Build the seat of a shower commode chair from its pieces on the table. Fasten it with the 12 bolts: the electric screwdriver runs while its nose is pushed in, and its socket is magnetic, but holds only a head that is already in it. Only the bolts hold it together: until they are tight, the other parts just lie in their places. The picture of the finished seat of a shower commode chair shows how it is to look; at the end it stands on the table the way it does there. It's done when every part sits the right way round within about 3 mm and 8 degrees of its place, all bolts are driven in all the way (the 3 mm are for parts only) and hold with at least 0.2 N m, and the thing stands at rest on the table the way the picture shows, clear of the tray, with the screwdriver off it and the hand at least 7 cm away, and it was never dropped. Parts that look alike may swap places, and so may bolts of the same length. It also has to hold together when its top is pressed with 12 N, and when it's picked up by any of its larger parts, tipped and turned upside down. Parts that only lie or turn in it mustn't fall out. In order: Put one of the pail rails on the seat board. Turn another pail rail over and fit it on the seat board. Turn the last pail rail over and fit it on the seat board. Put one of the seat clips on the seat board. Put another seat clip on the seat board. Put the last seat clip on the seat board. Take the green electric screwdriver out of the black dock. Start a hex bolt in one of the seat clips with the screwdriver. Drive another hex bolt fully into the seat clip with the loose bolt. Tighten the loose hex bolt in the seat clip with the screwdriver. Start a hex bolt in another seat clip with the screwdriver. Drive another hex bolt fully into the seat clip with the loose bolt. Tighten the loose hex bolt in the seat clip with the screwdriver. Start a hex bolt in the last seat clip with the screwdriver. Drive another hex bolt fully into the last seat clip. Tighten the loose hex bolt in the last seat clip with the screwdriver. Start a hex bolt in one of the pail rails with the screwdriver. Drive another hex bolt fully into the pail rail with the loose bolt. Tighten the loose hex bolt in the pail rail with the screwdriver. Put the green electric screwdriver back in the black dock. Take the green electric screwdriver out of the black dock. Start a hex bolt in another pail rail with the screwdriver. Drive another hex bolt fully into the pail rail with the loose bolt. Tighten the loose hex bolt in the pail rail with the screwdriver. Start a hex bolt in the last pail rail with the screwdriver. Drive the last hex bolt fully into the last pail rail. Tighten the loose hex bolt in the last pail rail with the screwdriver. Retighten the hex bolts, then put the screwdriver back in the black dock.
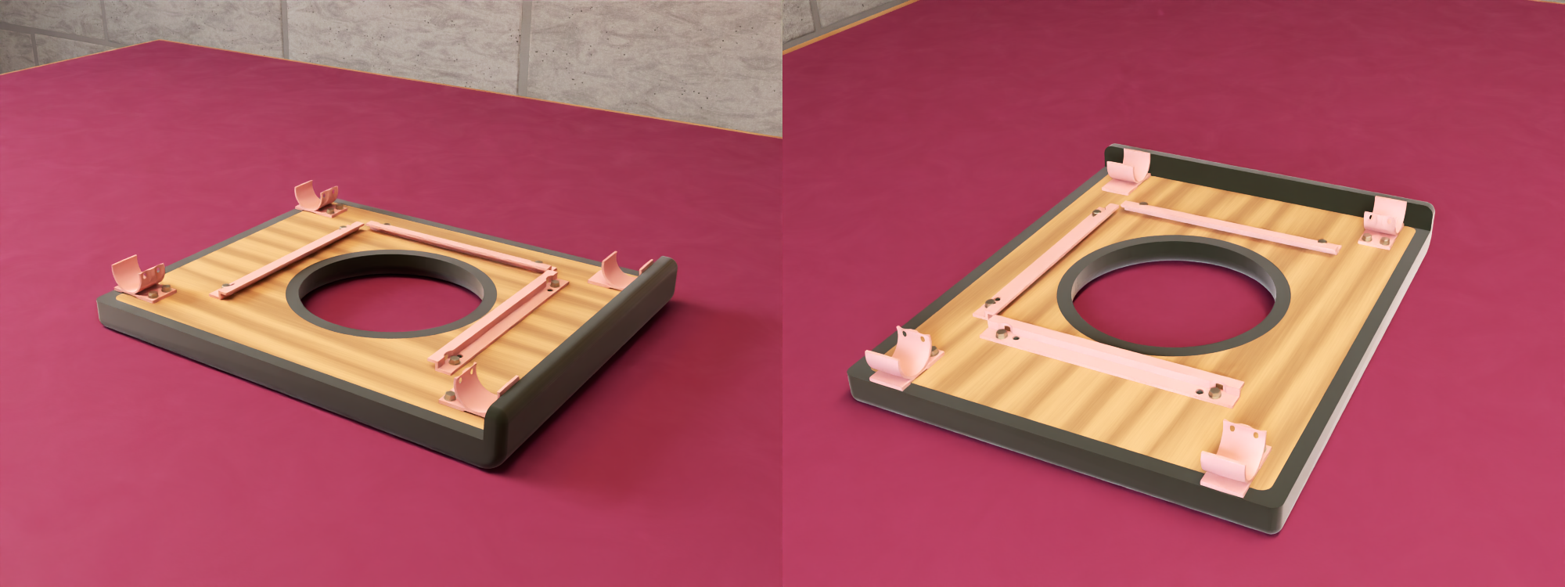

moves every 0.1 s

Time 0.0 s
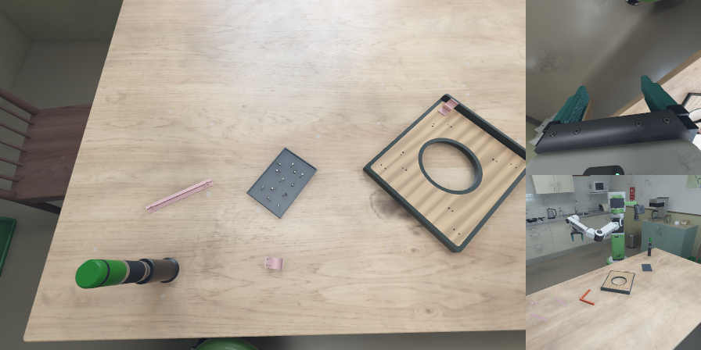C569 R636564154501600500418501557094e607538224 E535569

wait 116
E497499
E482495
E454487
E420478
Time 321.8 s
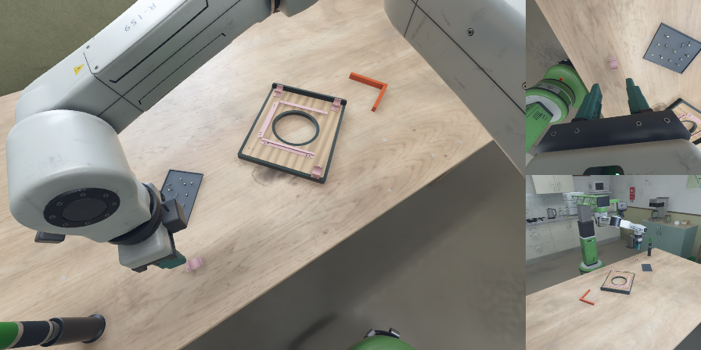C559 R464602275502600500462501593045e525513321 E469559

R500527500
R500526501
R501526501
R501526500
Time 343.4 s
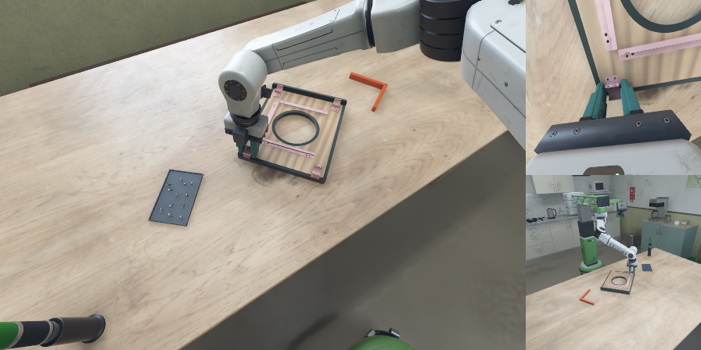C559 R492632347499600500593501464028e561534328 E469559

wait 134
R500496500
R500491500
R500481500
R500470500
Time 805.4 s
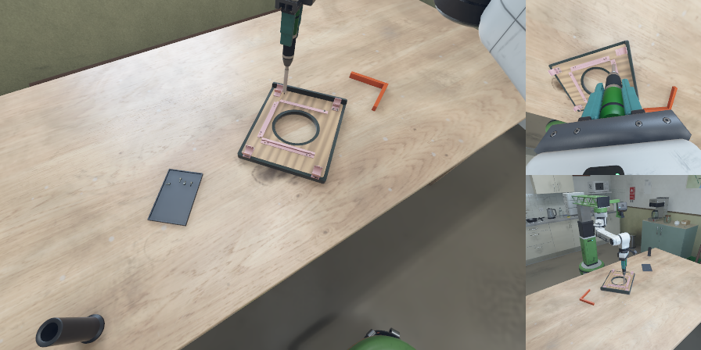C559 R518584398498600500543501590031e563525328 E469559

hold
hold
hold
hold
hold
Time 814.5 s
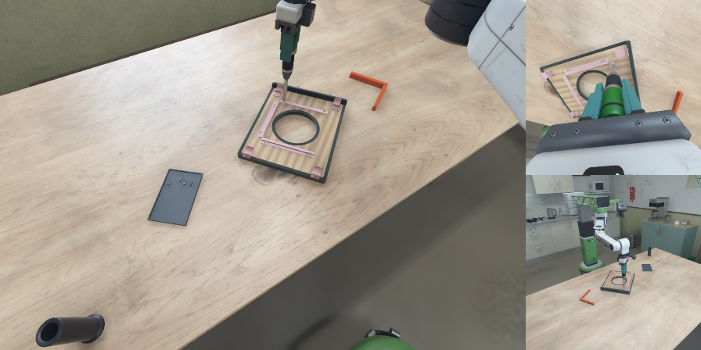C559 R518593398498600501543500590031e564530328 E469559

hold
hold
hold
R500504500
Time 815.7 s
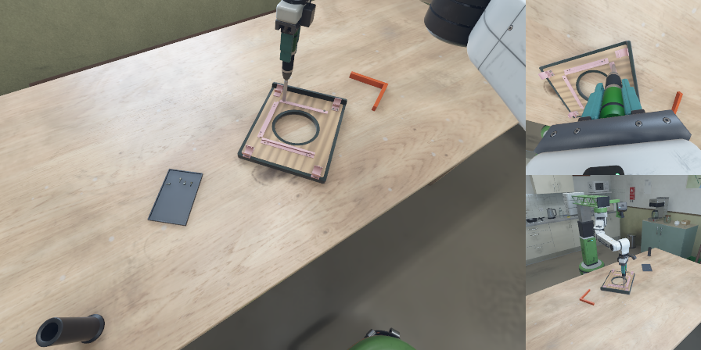C559 R518594398498600501542500591031e563530328 E469559

hold
hold
hold
hold
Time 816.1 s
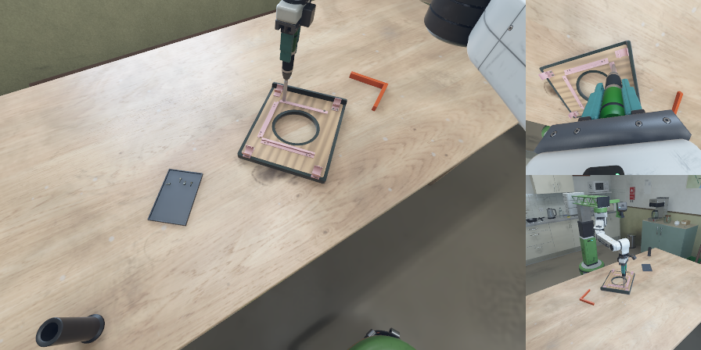C559 R518594398498600501543500590031e563530328 E469559

hold
hold
hold
hold
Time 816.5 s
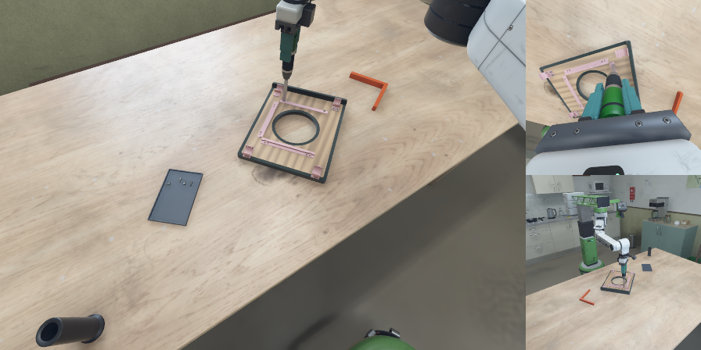C559 R518594398498600501543500590031e563530328 E469559

hold
hold
hold
hold
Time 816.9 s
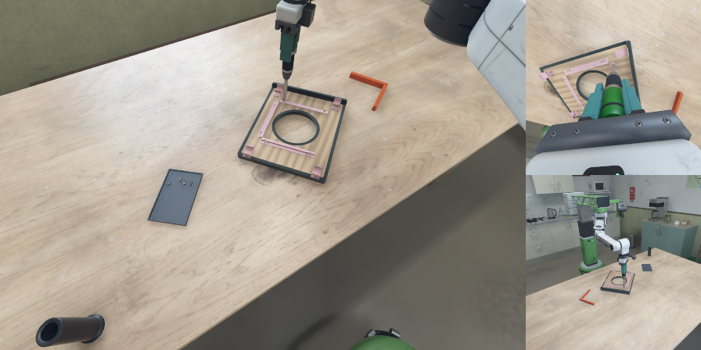C559 R518594398498600501543500590031e563530328 E469559

hold
hold
hold
hold
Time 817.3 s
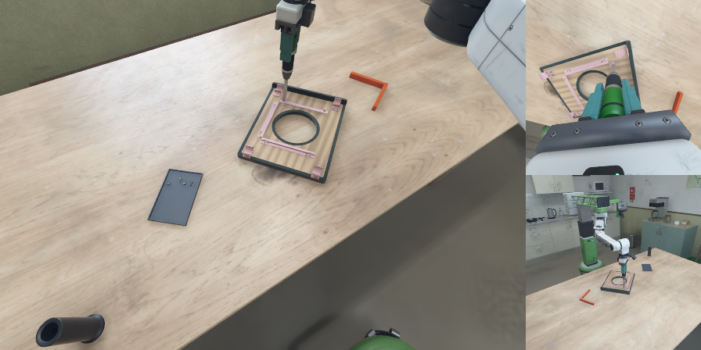C559 R518594398498600501543500590031e563530328 E469559

hold
hold
hold
R500501499
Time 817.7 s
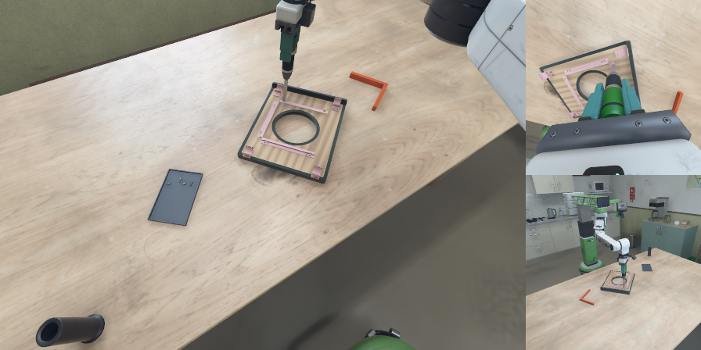C559 R518594398498600501543500590031e563530328 E469559

R501500498500500501500
R507500497501500505500
R513501495503500510500
R521503492505500515500
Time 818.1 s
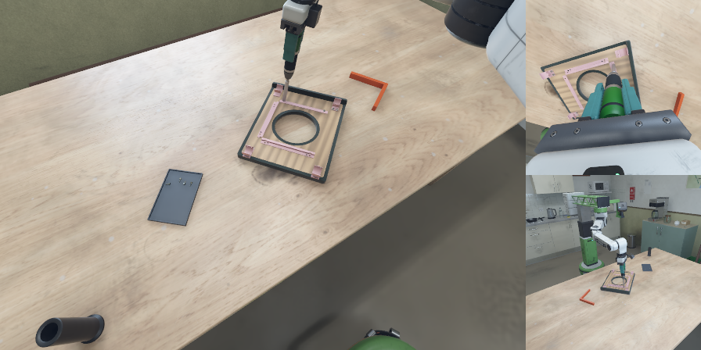C559 R521593397491600503543501590031e573530327 E469559

R526505491507500520500
R530508490508500522500
R529510490508500521500
R522509492506500516500
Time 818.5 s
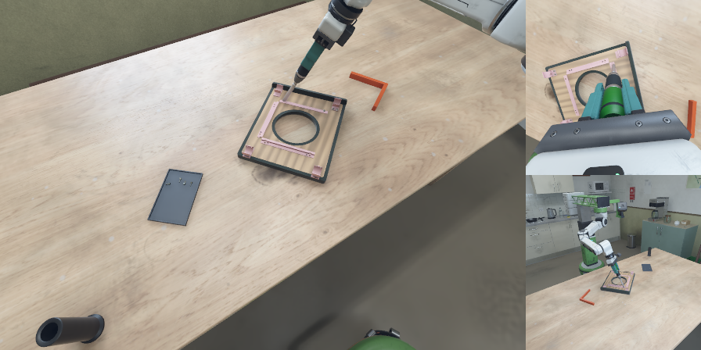C559 R533596393461591514542504591031e601542316 E469559

R514506495504500511500
R507498497502500505500
R503490498
R503483498499500498500
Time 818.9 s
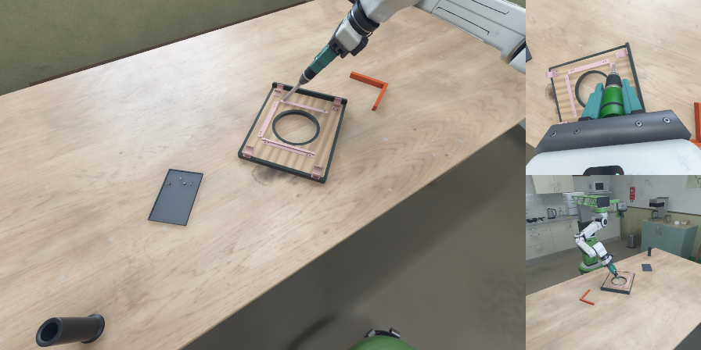C559 R536595391452586518541504591031e608547310 E469559

R506482498498500495500
R510484496496500490500
R514486494495500485500
R516487493494500482500
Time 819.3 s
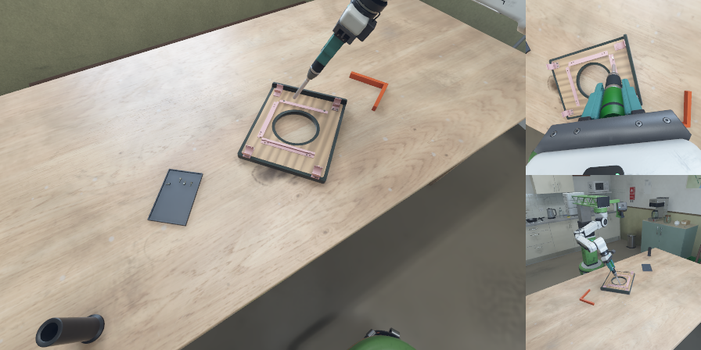C559 R540589390465593513542503591031e607537313 E469559

R517489494493500481500
R516492494493500482500
R515494494494500483500
R512495496495500487500
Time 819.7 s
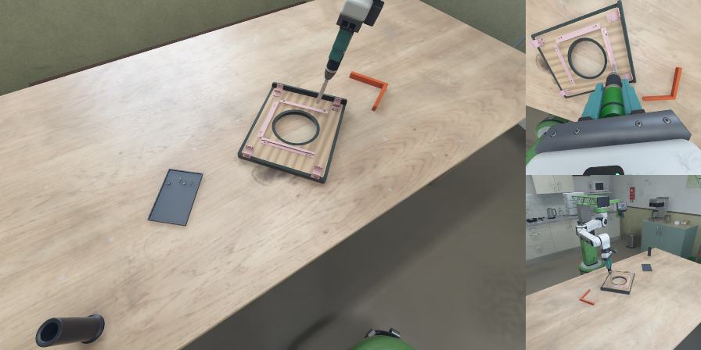C559 R547586387491599503543501591031e601526317 E469559

R507496498497500492500
R504498499499500496500
hold
hold
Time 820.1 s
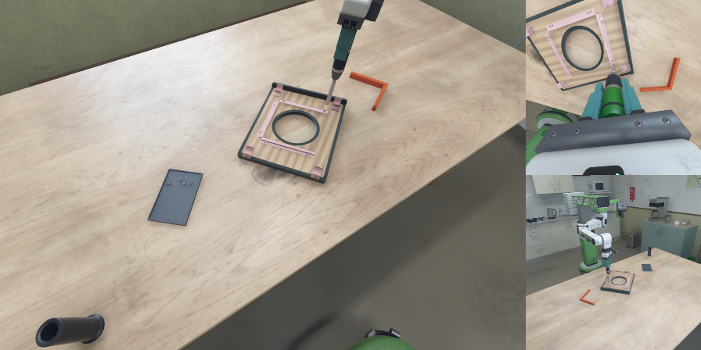C559 R549585387498600501543500591031e598523319 E469559

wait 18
R500499499
R499500499
R499501500
R499502500
R500503500
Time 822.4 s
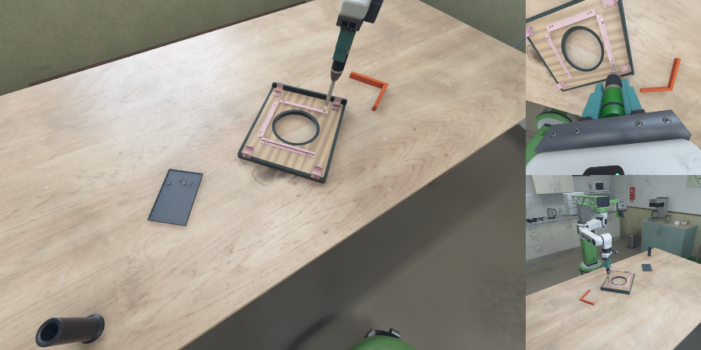C559 R549586387498600501542500591031e598524319 E469559

R500504500
R500505500
R500505499
R500505499
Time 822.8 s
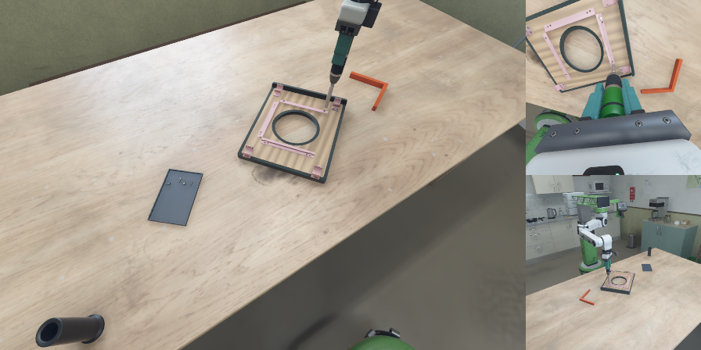C559 R549589387498600501542500591031e598525319 E469559

R499504499
R499503500
R499503500
R500502500
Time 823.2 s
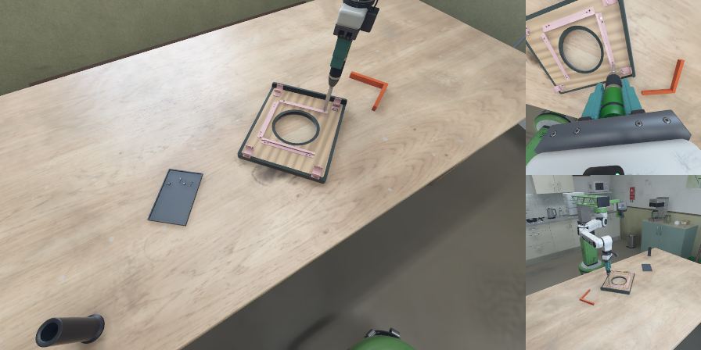C559 R549591387498600501542500591031e598526319 E469559

R500501499
R501502500
R501503500
R500504500
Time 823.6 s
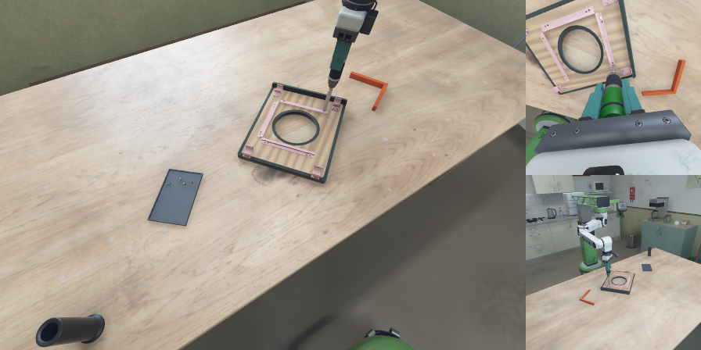C559 R549592387498600501543500591031e598527319 E469559

R500506500
R500506500
hold
hold
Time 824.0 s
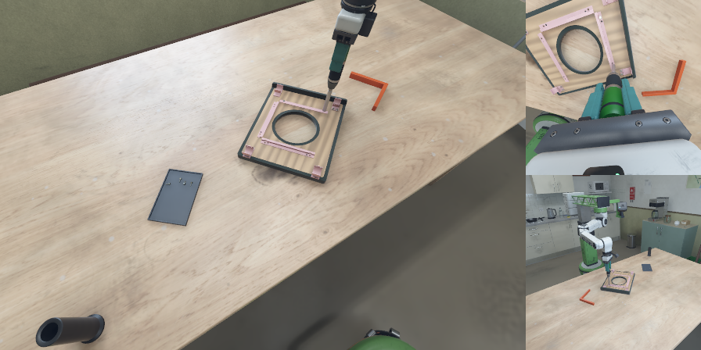C559 R549593387499600501543500591031e597527319 E469559

R500503500
hold
R500504499
hold
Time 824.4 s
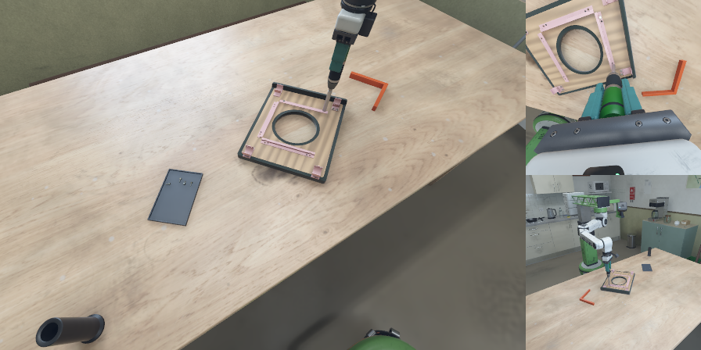C559 R549593387499600501542500591031e597527319 E469559

hold
hold
R500504500
hold
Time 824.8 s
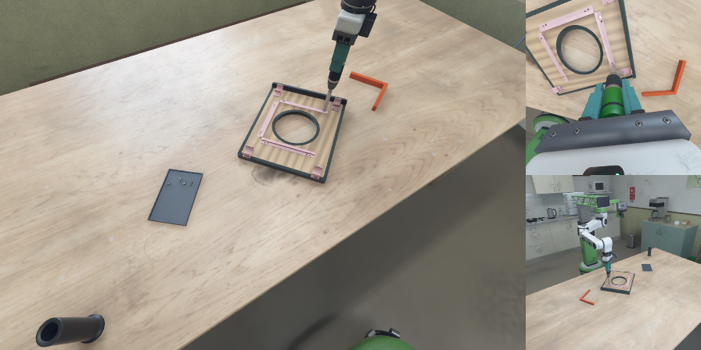C559 R549593387498600501542500591031e597528319 E469559

R500505500
hold
R501504499
hold
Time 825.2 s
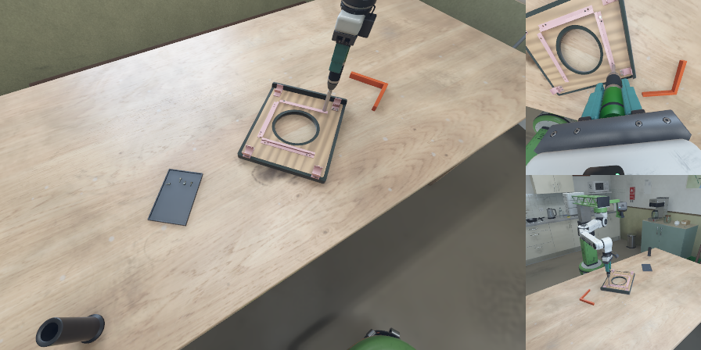C559 R549593387498600501542500591031e597528319 E469559

hold
hold
hold
R500504499
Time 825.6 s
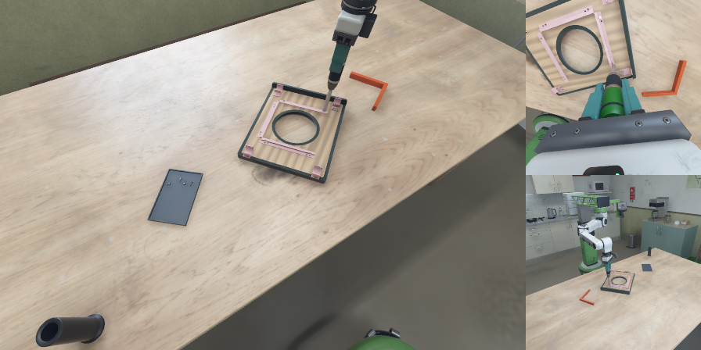C559 R549593387498600501542500591031e598528319 E469559

hold
hold
hold
hold
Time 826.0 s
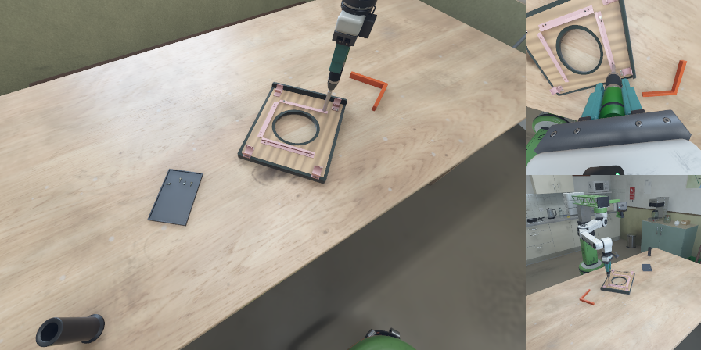C559 R549594387498600501542500591031e598528319 E469559

hold
hold
hold
hold
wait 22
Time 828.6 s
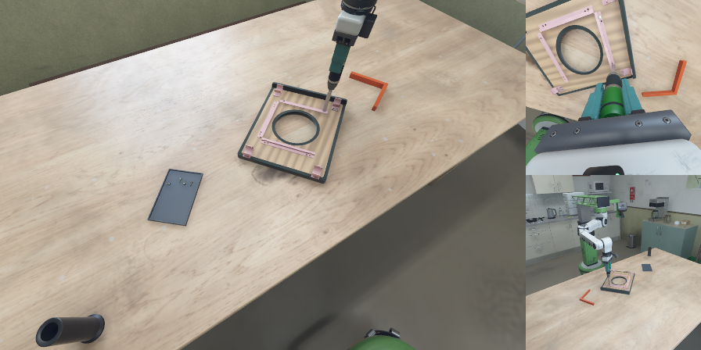C559 R549594387498600501543500591031e598528319 E469559

hold
hold
hold
hold
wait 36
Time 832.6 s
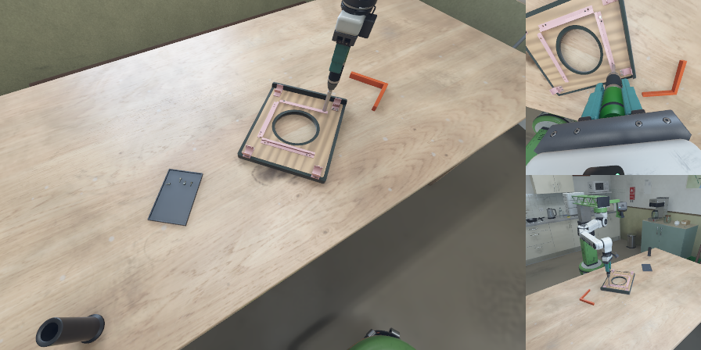C559 R549594387498600501543500591031e598528319 E469559

R501501500
R503500499500500502500
R508500497502500506500
R515501494504500511500
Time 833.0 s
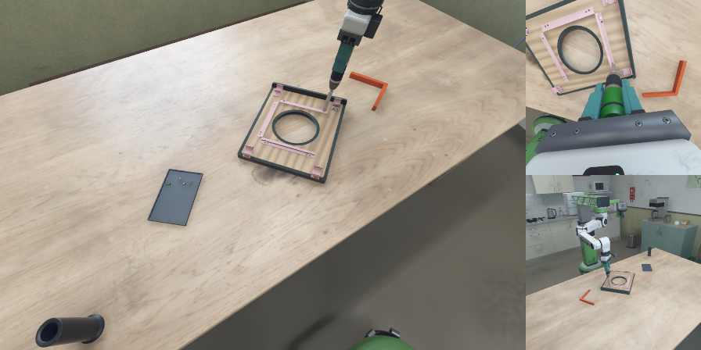C559 R551593386492600503542501591031e601528317 E469559

R523504491505500517500
R527507490507500521500
R528509489507500522500
R526510490507500520500
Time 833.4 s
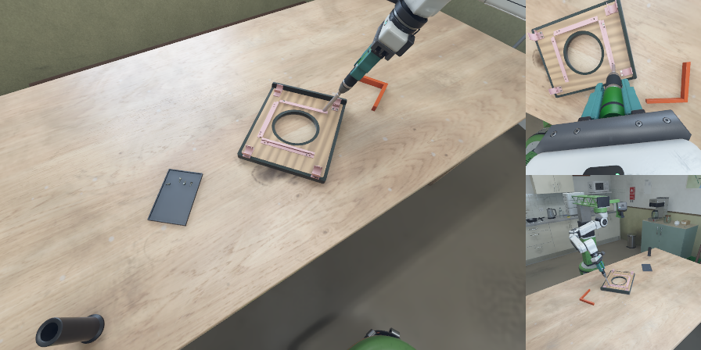C559 R562595382463592514542504591031e620540302 E469559

R520509492505500515500
R513504495503500510500
R505496497
R502489498500500501500
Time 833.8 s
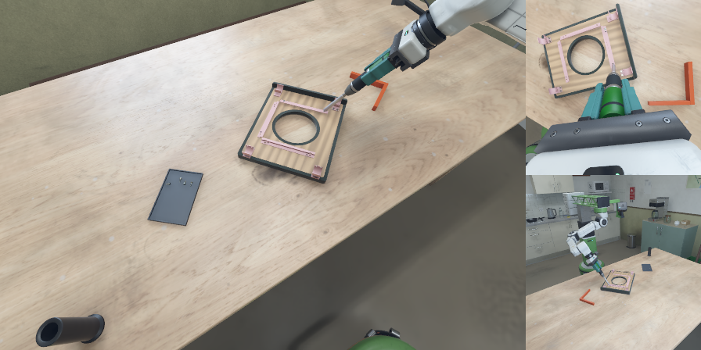C559 R567596380452586517541505591031e627549293 E469559

R501485499
R502487500
R501490500
R500490500
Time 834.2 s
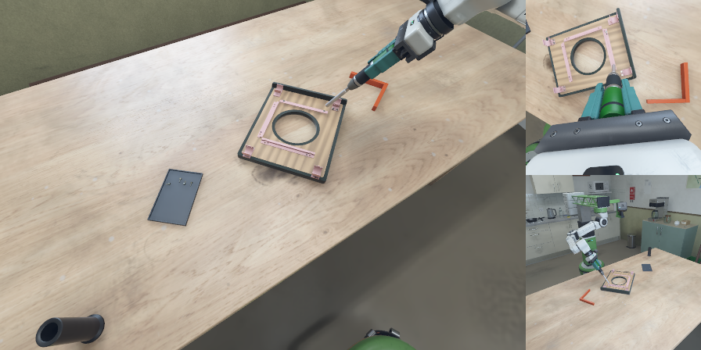C559 R567591380452586517542505591031e627546293 E469559

R499484500501500501500
R499476500
R500468501
R499465499
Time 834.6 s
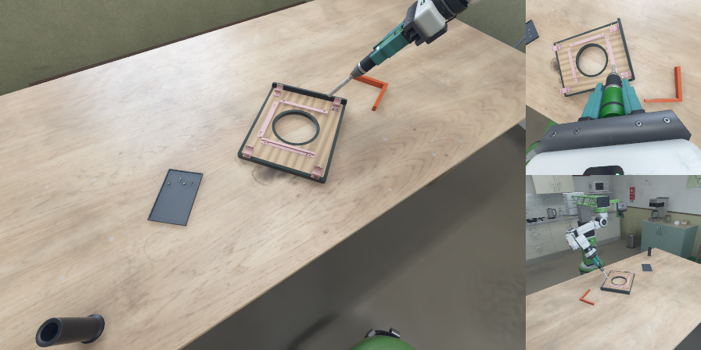C559 R567580380451586518542504591031e628542294 E469559

R493466494500499499500
R485470485501497498500
R473478475502495497500
R465486467502493496500
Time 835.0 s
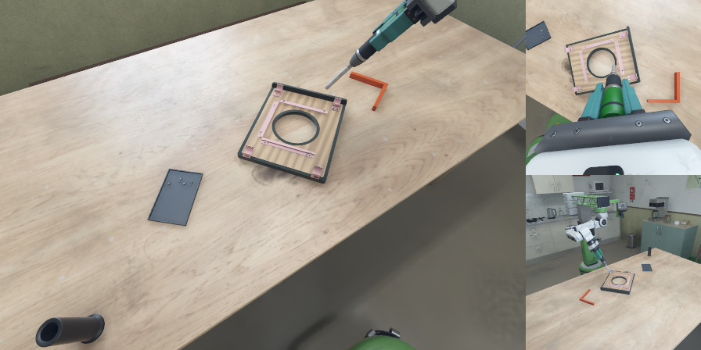C559 R559570372454587517537501593031e629534293 E469559

R458491462502492495500
R456494460502492495500
R455497458502492495500
R456498458501491494500
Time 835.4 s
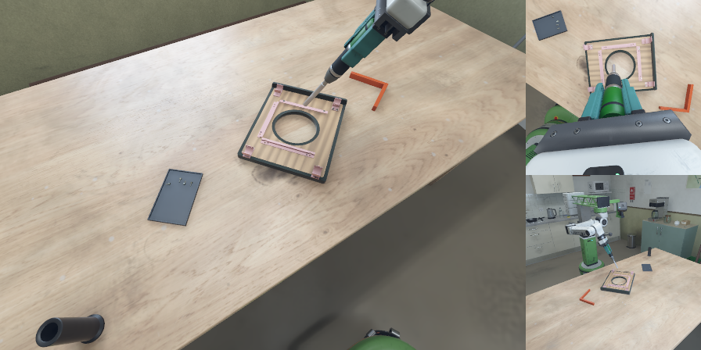C559 R540568355460590515526496597031e628528295 E469559

R455497458501491495500
R455496459502491495500
R455495459502491495500e476485523
R455495460501491495500
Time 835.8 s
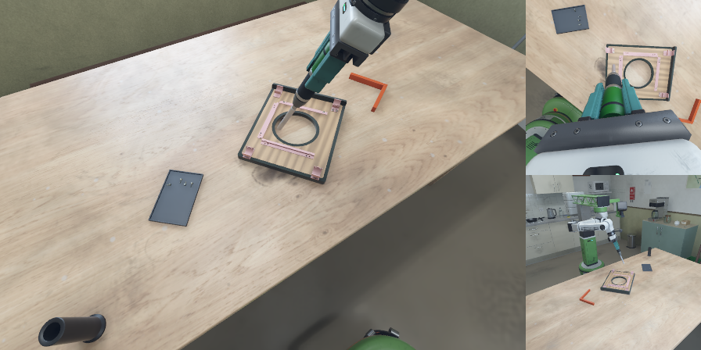C559 R521568338466593512512491599031e621523303 E469559

R455496460501492495500
R456498459501492495500
R455496459501491495500
R456497459500491495500
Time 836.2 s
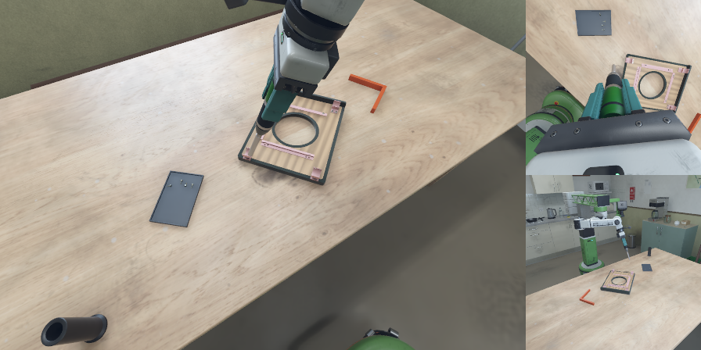C559 R496566319472595510499490599031e598513314 E469559

R456497458500491495500
R457497459501491495500
R456497459501491495500
R455497459500491496500
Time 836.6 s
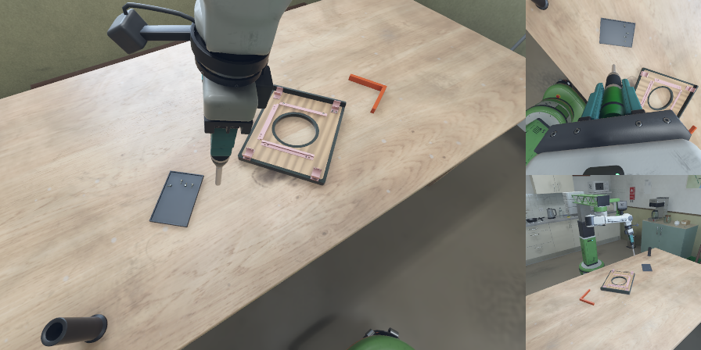C559 R477565302478597507485490598031e572506323 E469559

R454497459500491496500
R454497460500491495500
R454498459500491495500
R455499459500491496500
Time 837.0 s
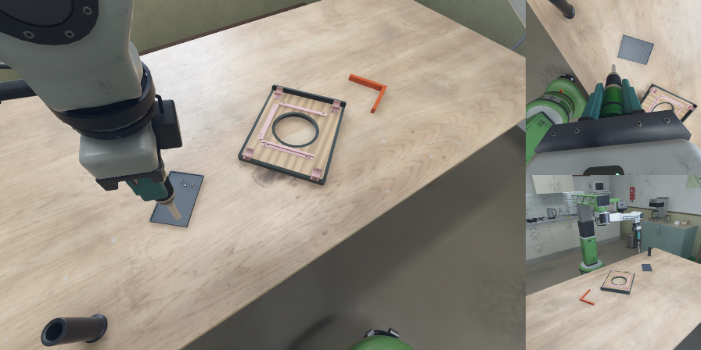C559 R458565285485599504471491595031e542502324 E469559

R455499459500491496500
R455498459499490496500
R455497459499490496500
R456497459499491496500
